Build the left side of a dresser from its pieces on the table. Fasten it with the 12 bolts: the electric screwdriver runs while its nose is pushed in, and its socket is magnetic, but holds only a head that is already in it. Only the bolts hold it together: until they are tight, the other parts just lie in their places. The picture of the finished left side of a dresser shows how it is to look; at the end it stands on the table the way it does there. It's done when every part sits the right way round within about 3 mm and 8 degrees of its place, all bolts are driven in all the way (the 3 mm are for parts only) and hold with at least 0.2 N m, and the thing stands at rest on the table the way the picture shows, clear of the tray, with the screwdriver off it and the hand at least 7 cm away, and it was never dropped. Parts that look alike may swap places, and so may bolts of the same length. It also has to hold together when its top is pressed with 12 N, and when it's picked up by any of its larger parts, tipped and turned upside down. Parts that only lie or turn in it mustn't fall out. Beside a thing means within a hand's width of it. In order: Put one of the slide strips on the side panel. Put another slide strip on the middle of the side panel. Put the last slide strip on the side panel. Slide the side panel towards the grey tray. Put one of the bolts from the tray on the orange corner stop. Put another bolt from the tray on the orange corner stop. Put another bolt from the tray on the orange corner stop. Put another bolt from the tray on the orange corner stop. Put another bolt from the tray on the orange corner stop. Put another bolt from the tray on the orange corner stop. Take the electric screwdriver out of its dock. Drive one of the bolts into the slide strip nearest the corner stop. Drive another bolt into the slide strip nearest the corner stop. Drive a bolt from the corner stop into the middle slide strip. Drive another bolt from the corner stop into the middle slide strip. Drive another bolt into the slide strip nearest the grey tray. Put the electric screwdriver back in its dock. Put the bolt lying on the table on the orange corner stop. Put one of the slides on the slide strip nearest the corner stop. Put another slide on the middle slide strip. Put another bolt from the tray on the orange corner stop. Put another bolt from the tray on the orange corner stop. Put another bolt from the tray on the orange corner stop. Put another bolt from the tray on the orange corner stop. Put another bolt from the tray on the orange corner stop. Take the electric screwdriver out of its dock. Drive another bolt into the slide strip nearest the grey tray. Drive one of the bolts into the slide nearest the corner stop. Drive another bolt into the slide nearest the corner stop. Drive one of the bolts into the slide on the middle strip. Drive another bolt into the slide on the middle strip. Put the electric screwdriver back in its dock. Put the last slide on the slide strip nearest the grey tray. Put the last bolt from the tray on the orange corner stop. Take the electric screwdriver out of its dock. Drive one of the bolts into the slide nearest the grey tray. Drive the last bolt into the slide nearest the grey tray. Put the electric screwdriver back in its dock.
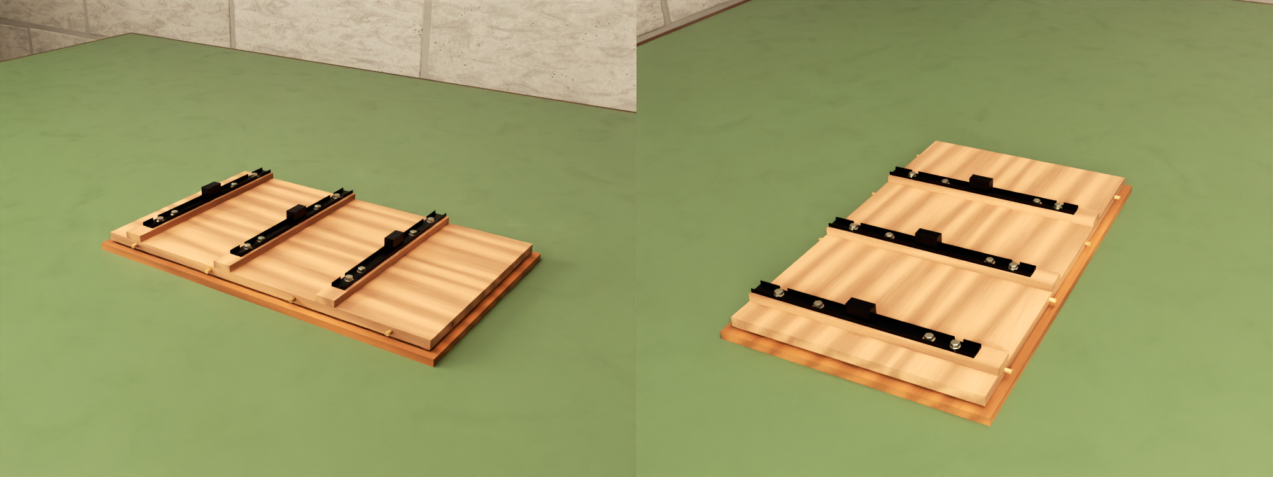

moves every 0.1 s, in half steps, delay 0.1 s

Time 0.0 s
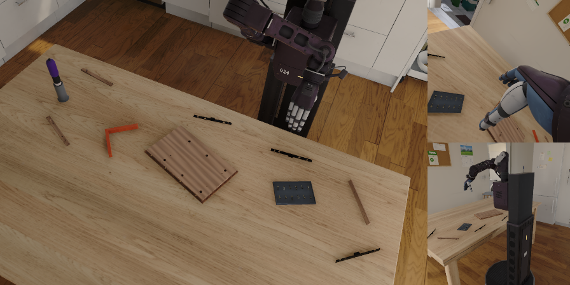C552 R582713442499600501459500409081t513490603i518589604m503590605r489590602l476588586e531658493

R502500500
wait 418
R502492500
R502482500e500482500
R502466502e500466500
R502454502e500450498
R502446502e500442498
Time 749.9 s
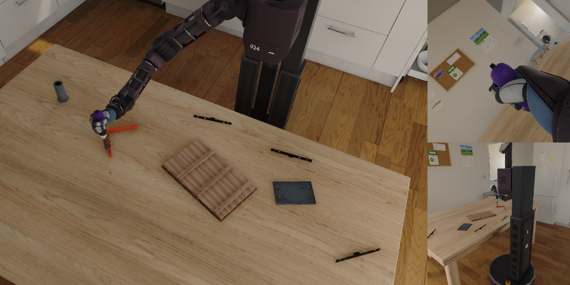C552 R419754456524487404404484478000t530553587i516529564m505526562r493523559l482526551e468737548

R508506501
R508506501
R506504500r498512484
R506504500
hold
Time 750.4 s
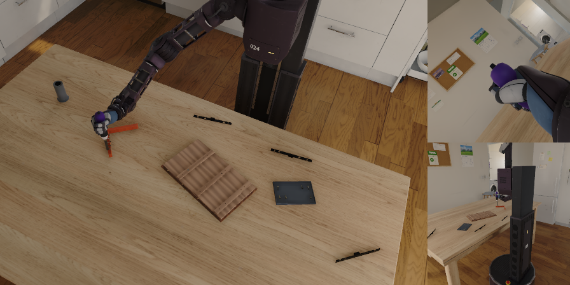C552 R420756456524487404404484478000t530553587i516529564m505526562r493523559l482526551e469738548

hold
hold
hold
hold
hold
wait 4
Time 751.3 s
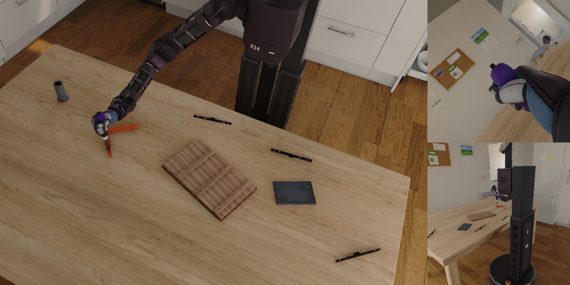C552 R420756456525488404404483478000t530553587i516529564m505526562r493523559l482526551e469738548

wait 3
Rr499512484
hold
R504500500
R506500502
R508500503
R508502503
R508502503
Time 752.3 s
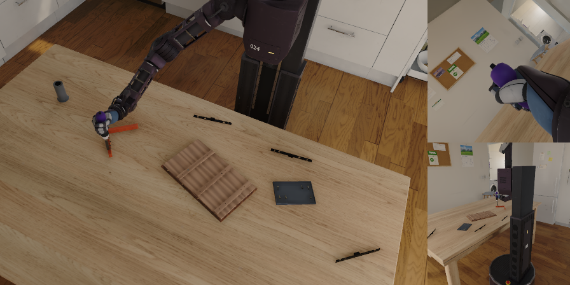C552 R421756456525488404404483478000t530553587i516529564m505526562r493523559l482526551e469738548

R510502501
R510500503
R508500503
hold
R504500500l501510491
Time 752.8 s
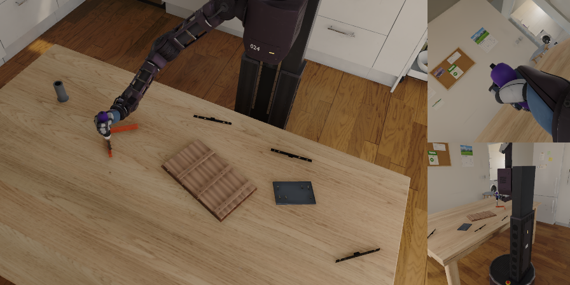C552 R423757457524488404404483478000t530553587i516529564m505526562r493523559l482526551e470739550

hold
hold
hold
hold
hold
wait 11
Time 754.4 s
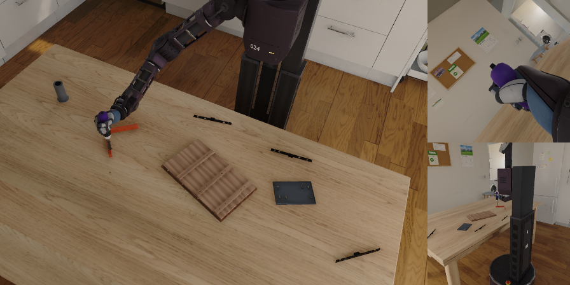C552 R423757457524488404404483478000t530553587i516529564m505526562r493523559l482526551e470739550

Rl500510490
hold
hold
hold
R502488500
R504474500500500500500
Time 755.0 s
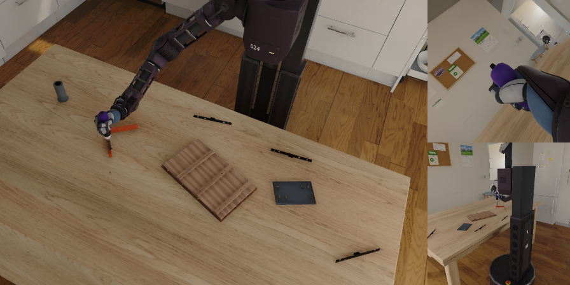C552 R423757457524488404404483478000t530553587i516529564m505526562r493523559l482526551e470739550

R520466500503494510500
R542468497506484523500
R569488495511472537500
R587508495516464549500
R596530499520460558500i502509478
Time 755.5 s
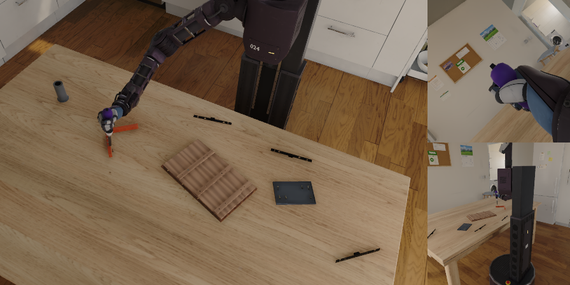C552 R430752456534495406409473469000t530553587i516529564m505526562r493523559l482526551e468736555

R598542503522458560500
R591550513522456560500
R587556521522456560500i501509478
R576562532520456560500
R571570537522456560500
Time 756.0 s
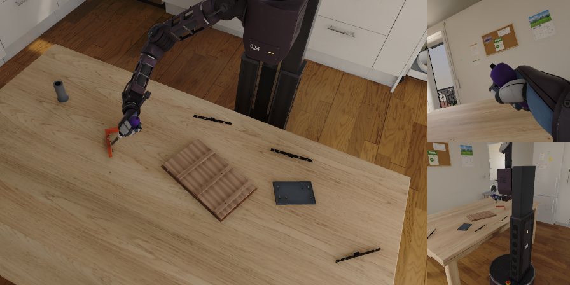C552 R452764458557532424445446436000t530553587i517529564m505526562r493523559l482526551e464731556

R561574545522454560500
R550574550522456560500
R536574553522458558500
R526572554520460556500
R514564549518464550500
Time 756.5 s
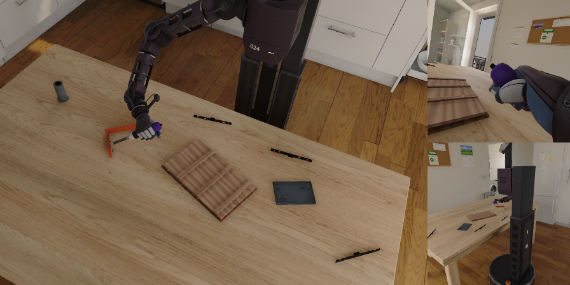C552 R465781468555567450494443418000t530553587i517529564m505526562r493523559l482526551e461727556

R507556545515470543500
R498548530512478531500
R493542517506486521500
R492534505m499512484
R494526500502498504500
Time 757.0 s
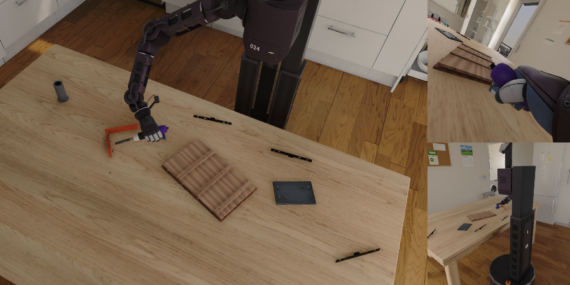C552 R467798479538588472533459415000t530553587i517529564m505526562r493523559l482526551e460726554

R496516500i500509478
hold
hold
R502496500500500502500m500512485
Ri501509478
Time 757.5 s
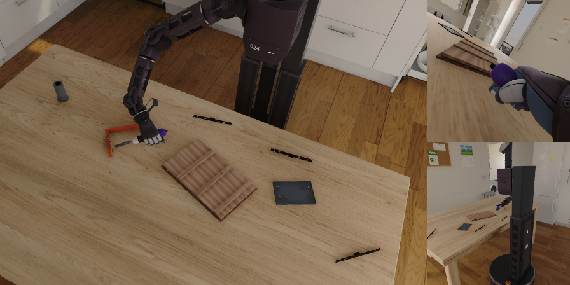C552 R466802479537589473535460415000t530553587i516529564m504526562r493523559l482526551e462729552

hold
hold
Rm501512485
R502498500
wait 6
Rm500512485
hold
hold
hold
hold
hold
R500498498
R496502498
R492506495
R492508493
R494506494m499512485
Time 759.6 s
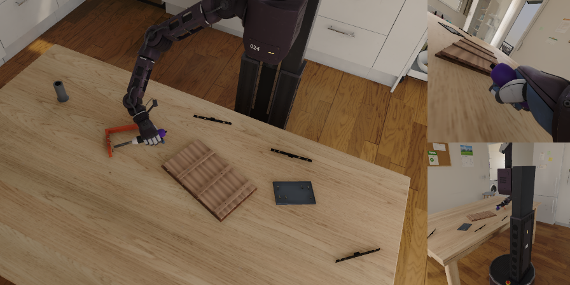C552 R465803479537589473535460415000t530553587i516529564m505526562r493523559l482526551e462730550

hold
R500498500
Rm500512485
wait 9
Rm501512485
hold
hold
hold
hold
hold
Rm500512485
R500498500
R498498500
